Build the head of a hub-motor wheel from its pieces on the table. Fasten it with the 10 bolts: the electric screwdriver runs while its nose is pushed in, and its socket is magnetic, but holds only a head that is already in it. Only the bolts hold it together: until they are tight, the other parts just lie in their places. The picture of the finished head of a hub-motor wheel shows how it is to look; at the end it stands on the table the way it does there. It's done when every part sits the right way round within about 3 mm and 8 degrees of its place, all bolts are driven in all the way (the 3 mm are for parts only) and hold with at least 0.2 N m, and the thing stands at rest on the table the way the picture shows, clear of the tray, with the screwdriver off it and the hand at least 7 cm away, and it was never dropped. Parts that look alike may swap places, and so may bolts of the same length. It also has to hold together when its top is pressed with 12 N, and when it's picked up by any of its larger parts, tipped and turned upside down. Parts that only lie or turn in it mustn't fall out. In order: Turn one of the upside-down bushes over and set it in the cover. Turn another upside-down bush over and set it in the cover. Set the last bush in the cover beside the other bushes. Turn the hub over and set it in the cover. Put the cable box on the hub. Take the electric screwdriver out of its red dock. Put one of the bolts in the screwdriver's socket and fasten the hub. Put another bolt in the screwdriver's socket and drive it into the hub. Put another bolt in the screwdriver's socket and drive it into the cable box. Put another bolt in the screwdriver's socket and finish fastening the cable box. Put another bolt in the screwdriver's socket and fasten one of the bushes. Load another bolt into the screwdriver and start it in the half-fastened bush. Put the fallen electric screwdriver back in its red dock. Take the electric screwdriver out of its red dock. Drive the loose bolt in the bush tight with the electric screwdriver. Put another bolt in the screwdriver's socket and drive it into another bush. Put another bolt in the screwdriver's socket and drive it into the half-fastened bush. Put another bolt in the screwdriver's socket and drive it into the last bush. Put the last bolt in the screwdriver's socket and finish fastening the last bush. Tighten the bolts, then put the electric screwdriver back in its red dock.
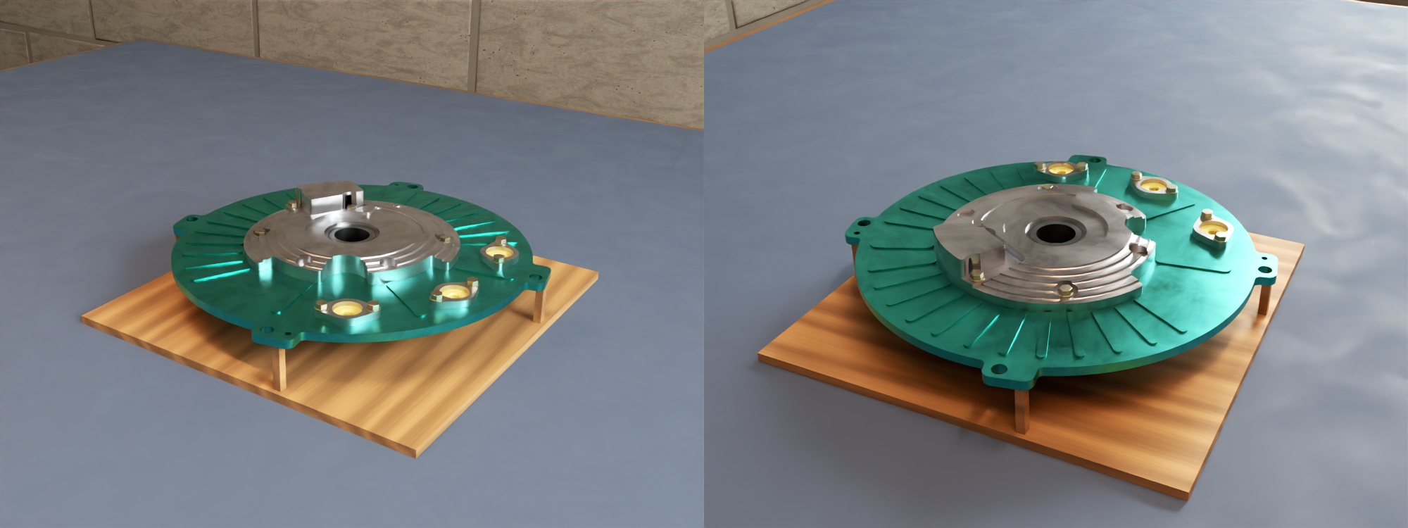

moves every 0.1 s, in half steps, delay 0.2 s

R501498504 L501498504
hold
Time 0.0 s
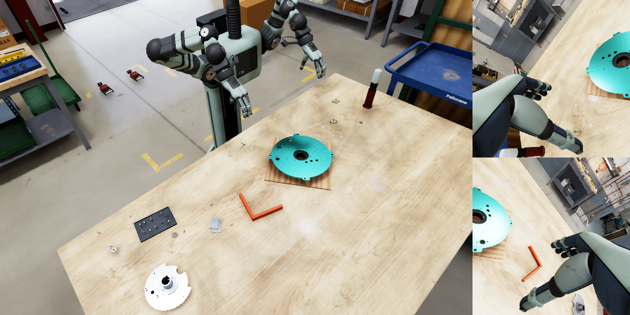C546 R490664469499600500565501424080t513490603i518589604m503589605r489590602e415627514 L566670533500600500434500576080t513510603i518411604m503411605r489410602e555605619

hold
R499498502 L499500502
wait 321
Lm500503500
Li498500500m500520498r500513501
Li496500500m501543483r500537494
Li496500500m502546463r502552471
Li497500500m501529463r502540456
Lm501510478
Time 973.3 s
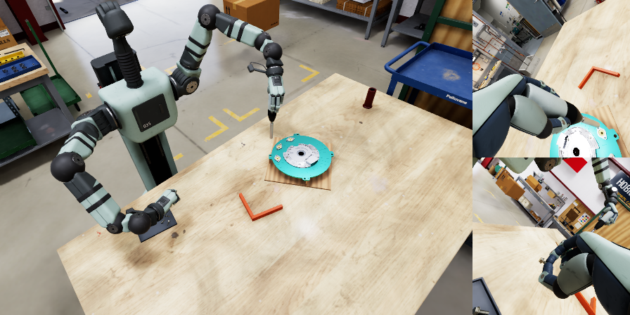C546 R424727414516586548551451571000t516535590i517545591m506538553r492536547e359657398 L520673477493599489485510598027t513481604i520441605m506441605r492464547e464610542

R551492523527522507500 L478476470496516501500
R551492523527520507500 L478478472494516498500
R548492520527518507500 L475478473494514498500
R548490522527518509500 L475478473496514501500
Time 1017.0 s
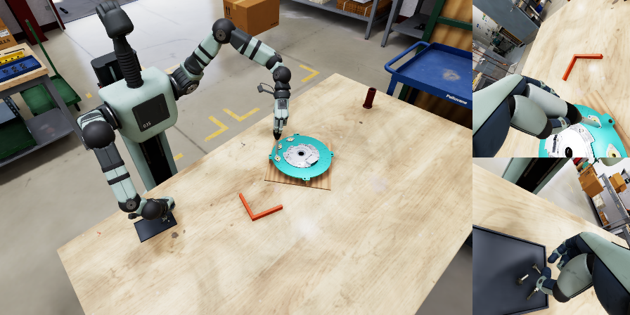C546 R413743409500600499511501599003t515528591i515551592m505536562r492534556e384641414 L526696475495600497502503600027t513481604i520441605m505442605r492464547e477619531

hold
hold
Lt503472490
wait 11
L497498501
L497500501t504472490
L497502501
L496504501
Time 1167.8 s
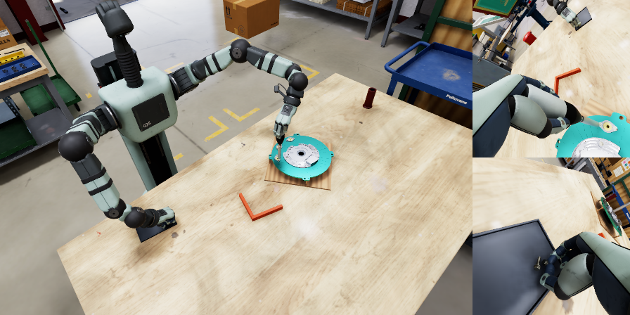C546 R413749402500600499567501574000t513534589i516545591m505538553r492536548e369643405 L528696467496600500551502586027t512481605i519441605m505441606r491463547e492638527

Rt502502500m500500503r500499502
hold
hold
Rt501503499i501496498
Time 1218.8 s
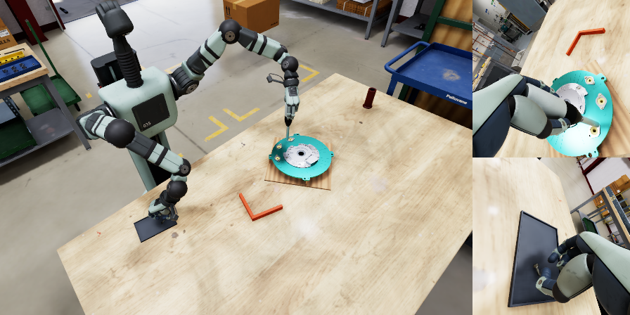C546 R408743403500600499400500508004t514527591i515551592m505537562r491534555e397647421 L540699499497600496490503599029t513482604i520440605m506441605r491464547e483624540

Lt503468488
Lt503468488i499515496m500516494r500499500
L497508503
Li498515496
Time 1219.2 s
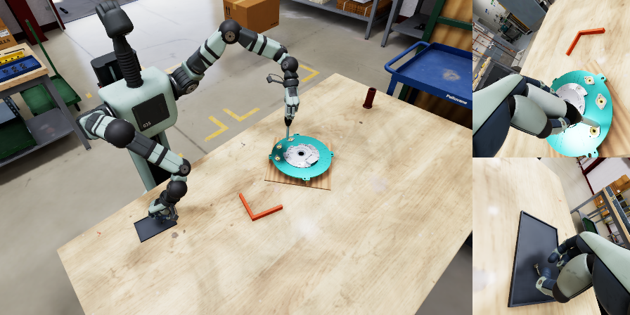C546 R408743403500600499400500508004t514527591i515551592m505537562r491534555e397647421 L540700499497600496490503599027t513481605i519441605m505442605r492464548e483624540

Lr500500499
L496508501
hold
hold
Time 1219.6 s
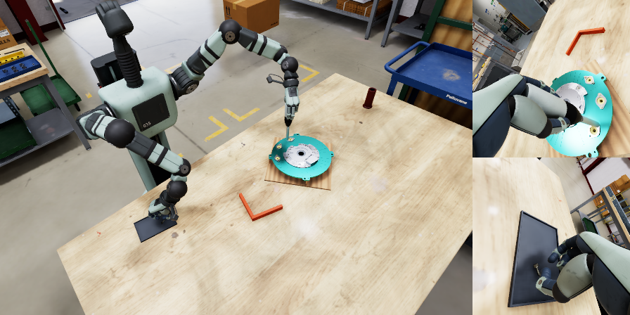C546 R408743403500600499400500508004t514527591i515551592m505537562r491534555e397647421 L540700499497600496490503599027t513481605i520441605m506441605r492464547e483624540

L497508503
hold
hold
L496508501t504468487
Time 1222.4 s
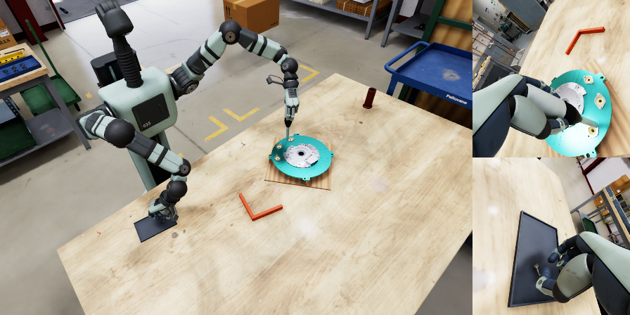C546 R408742403500600499400500508004t514527591i515551592m505537562r491534555e397647421 L540701499497600497490503599026t510480604i521442605m506441606r491464546e483624539

Lt505468488
L497510503
hold
L497508501
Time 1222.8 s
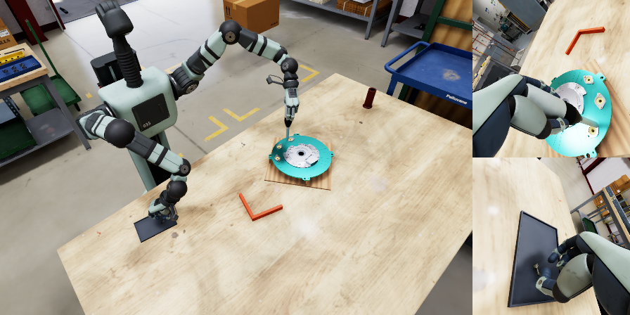C546 R408742403500600499400500508004t514527591i515551592m505537562r491534555e397647421 L540701499497600497490503599027t511481604i521442605m506441606r491464546e483624539

hold
hold
hold
L497508503t505468488
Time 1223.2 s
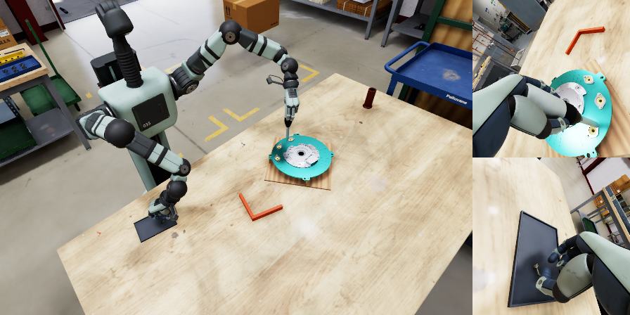C546 R408742403500600499400500508004t514527591i515551592m505537562r491534555e397647421 L540701499497600497490503599027t511481604i521442605m506441606r491464546e483624539

hold
L497502503t505469488
L497494501t504469489
L497486501t504470489
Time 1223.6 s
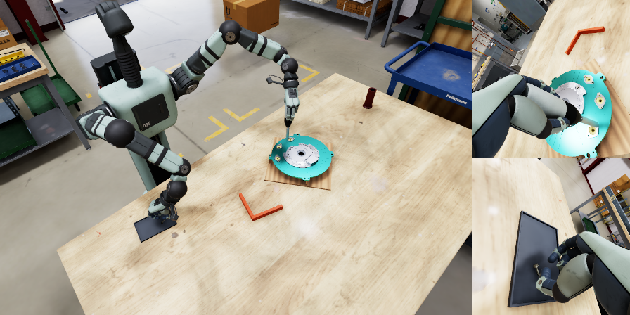C546 R408743403500600499400500508004t514527591i515551592m505537562r491534555e397647421 L540701499497600497490503599027t512481604i521441605m506441605r491464546e483624539

L496478501m499516494
L496474501
L494476500
L494486500
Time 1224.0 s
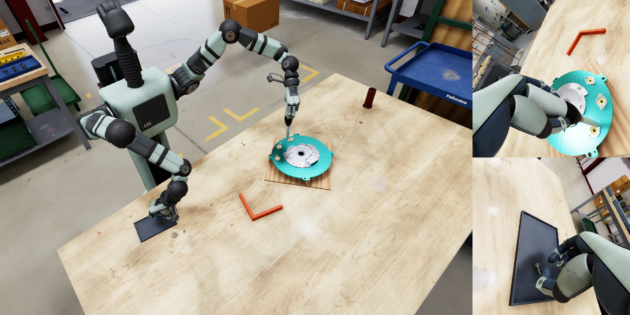C546 R409743403500600499400500508004t514527591i515551592m505537562r491534555e397647421 L541698499496600497490503599027t513481604i521441605m505441606r491464546e482623540

hold
hold
R497500501
hold
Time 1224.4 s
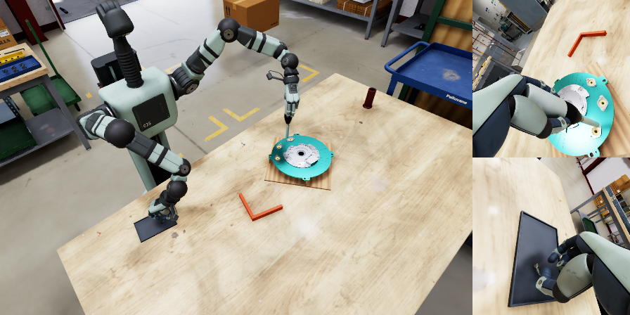C546 R408742403500600499400500508004t514527591i515551592m505537562r491534555e396647421 L540696499497600497490503599027t513481604i521441605m505441606r491464546e481622540

hold
hold
Li497514496
hold
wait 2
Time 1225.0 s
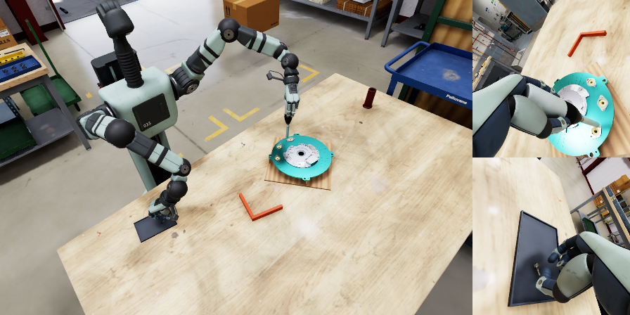C546 R408743403500600499400500508004t514527591i515551592m505537562r491534555e396647421 L540696499497600497490503599027t513481604i520441605m505441606r491464546e481622540

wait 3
Lt502470490
hold
hold
Lt501470489
hold
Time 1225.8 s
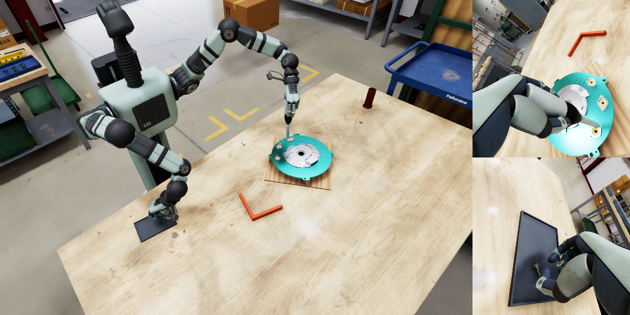C546 R409743403500600499400500508004t514527591i515551592m505537562r491534555e396647421 L540696499496600497490503599027t513481605i519441605m505442606r491464546e481622540

hold
Lt502471489
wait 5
Lt501471489
hold
hold
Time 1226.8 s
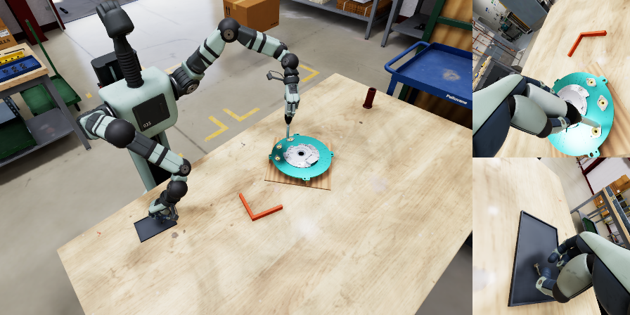C546 R409743403500600499400500508004t514527591i515551592m505537562r491534555e396647421 L540696499496600497490503599027t513481605i519441605m505441606r491464546e481622540

hold
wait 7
L496498501
L496502501
L495504503
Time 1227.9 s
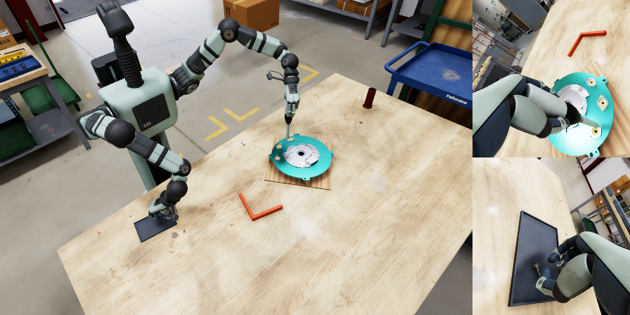C546 R409743403500600499400500508004t514527591i515551592m505537562r491534555e396647421 L540696499496600497490503599027t512481605i519441605m505441606r491464546e481622540

L493506502
L493504502
hold
hold
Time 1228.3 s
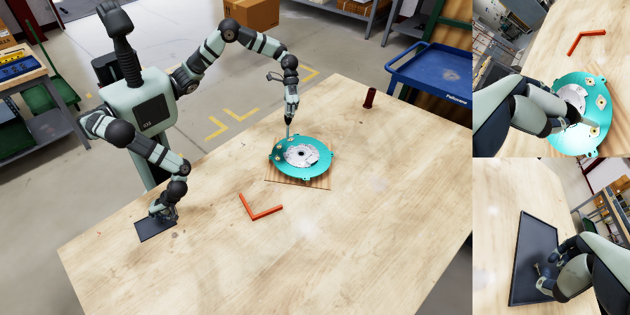C546 R409743403500600499400500508004t514527591i515551592m505537562r491534555e396647421 L540698499496600497489503599027t512481605i519441605m505441606r491464546e481623540

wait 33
L498498499
hold
L500498500
L498498499
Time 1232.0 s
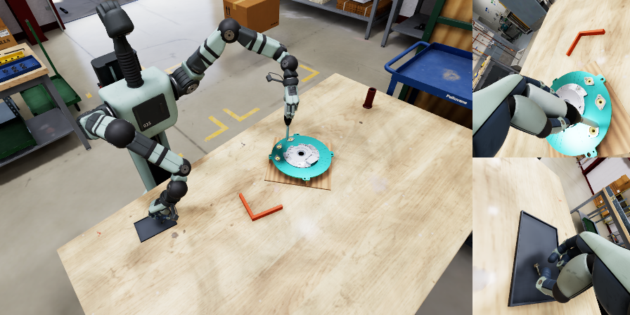C546 R408743403500600499400500508004t514527591i515551592m505537562r491534555e396647421 L540699500496600497490503599027t512481605i519441605m505441606r491464546e482623540

L498498499
hold
hold
hold
hold
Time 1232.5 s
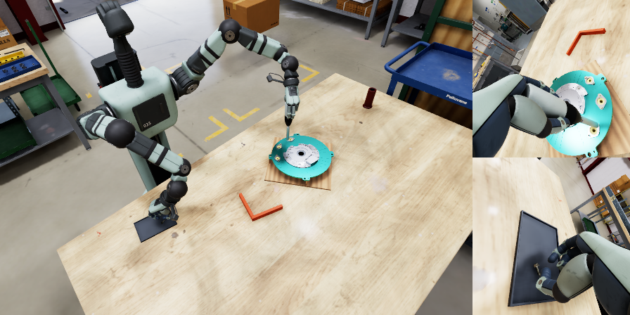C546 R408743403500600499400500508004t514527591i515551592m505537562r491534555e396647421 L540699499496600497490503599027t512481605i519441605m505441606r491464546e482623540

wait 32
L496494501
L496492501
L496490499
hold
L497494501
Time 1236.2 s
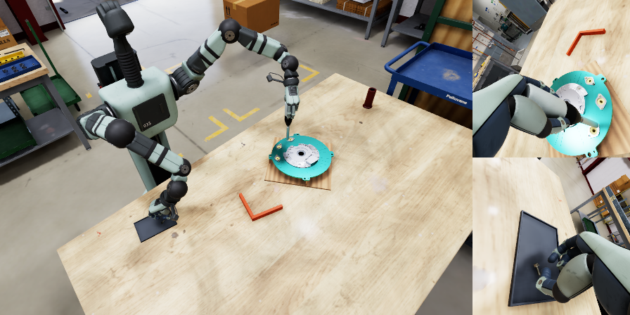C546 R409743403500600499400500508004t514527591i515551592m505537562r491534555e396647421 L540698499496600497489503599027t512481605i519441605m505441606r491464546e482623540

hold
hold
hold
hold
hold
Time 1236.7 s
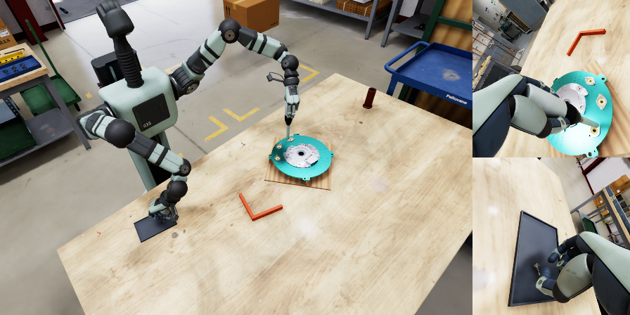C546 R409743403500600499400500508004t514527591i515551592m505537562r491534555e396647421 L540698499496600497490503599027t512481605i519441605m505441606r491464546e482623540

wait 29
L494498498
hold
L494500500
L495500503
L495500503
hold
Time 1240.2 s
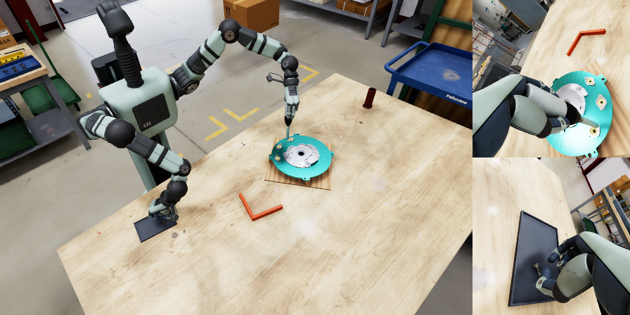C546 R409743403500600499400500508004t514527591i515551592m505537562r491534555e396647421 L540699499496600497489503599027t512481605i519441605m505441606r491464546e482623540

hold
hold
hold
hold
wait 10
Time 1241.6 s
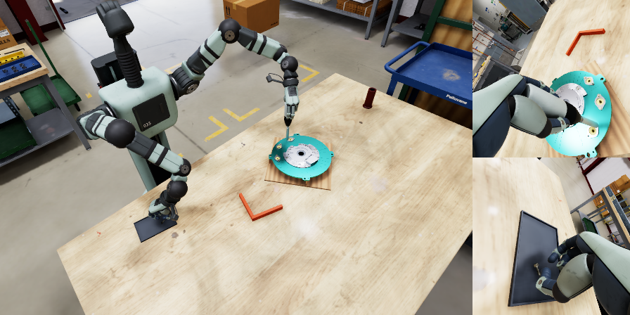C546 R409743403500600499400500508004t514527591i515551592m505537562r491534555e396647421 L540699499497600497490503599027t512480605i519441605m505441606r491464546e482623540

hold
hold
hold
hold
hold
hold
Lt503471489
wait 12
Lt503470488
L496500501t503469488i499516495m500517493
L496504501
L496508501
L496508501t503468488
L497508501
hold
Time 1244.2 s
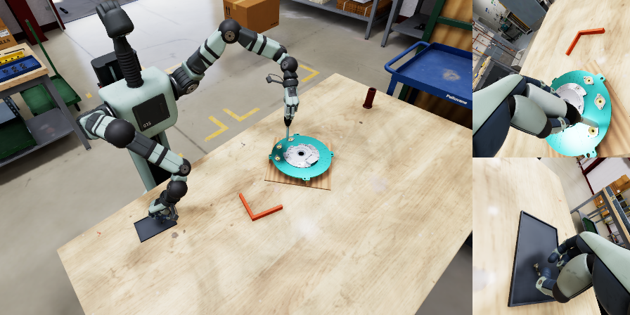C546 R408742403500600499400500508004t514527591i515551592m505537562r491534555e396647421 L540700499497600497490503599026t512480605i520441605m505441606r491464546e482623540

hold
L496508501
Lt492468487m500514494
Lt488469487
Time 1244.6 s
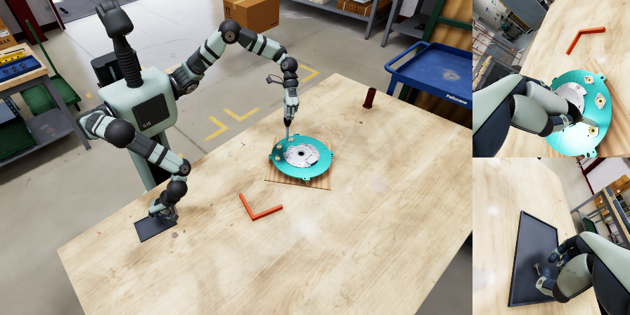C546 R408743403500600499400500508004t514527591i515551592m505537562r491534555e397647421 L540700499497600496489503599026t521480605i520440605m505443605r491464546e482624539

L495506503
hold
L497508501t501468488m500517493
Lt503468488
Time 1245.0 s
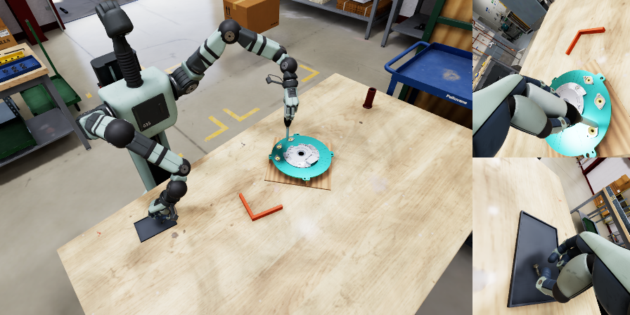C546 R408743403500600499400500508004t514527591i515551592m505537562r491534555e397647421 L540700499497600497489503599026t511481605i520441605m505442605r491464546e482624539

hold
L497508503
hold
Lt504468488
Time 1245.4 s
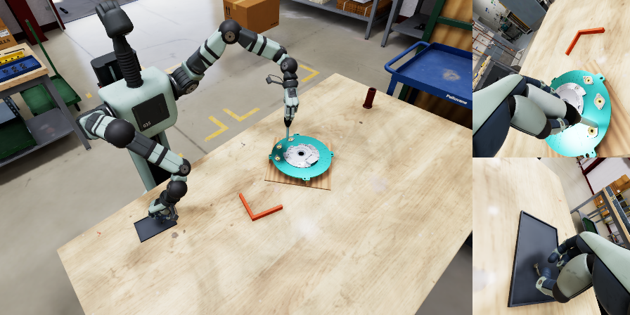C546 R408743403500600499400500508004t514527591i515551592m505537562r491534555e397647421 L540701499497600497490503599026t510481604i521442605m505441605r491464546e483624539

hold
L497504501t504469488i497514495m500516493
L497498503t504469489i497514496
L497488503t504470489m500516494
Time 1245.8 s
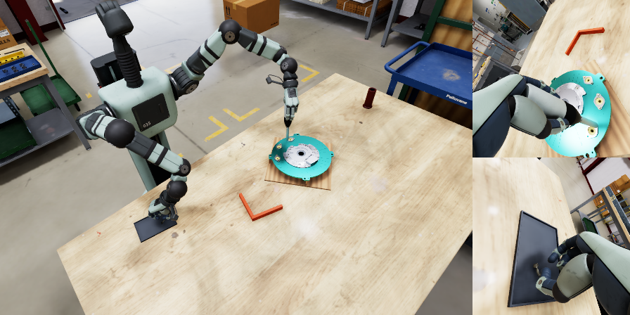C546 R408743403500600499400500508004t514527591i515551592m505537562r491534555e397647421 L540701499497600496490503599026t511481604i521442605m505441605r491464546e483624539

L497478501i498514496
L498472499
L496470499
L494482500
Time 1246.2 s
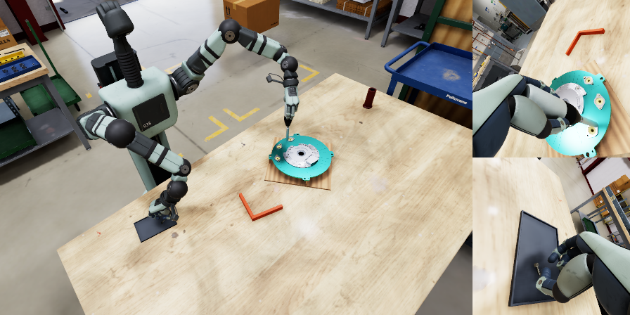C546 R409743403500600499400500508004t514527591i515551592m505537562r491534555e397647421 L540698499496600497489503599027t511481604i520441605m506441606r491464546e481623540

hold
hold
hold
hold
